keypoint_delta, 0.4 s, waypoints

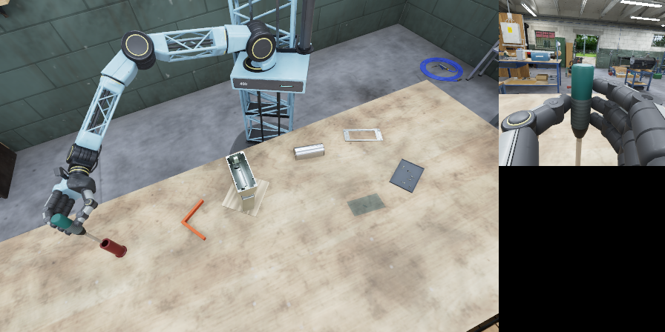R -626 664 282, 26 -2 -96, -96 0 -26, 25, tips 0 -26 176, 30 22 178, 0 22 178, -30 22 178. Base. Camera 970, -8 82 56, 100 10 0

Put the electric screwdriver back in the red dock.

R498517500483500495511500504t500523491i500486495m500484494r500487495 B500500500
